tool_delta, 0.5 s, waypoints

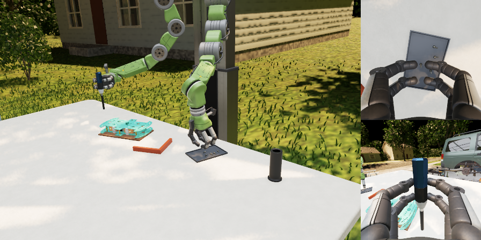R -443 329 1571, -11 -1 -99, -99 2 11, 21, tips 19 -19 145, 18 18 145, -18 19 145, -18 -18 144. L 71 515 1129, 13 99 10, 61 0 -79, 13, tips 19 14 131, 18 -14 130, -18 -14 130, -18 14 131. Base. Camera 550, -2 33 94, 100 5 0

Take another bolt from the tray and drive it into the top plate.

R501500499500500500486t500525487i500465480m500465480r500536480 L511500541501499500501t500500500i500500500m500500500r500500500 B500500500
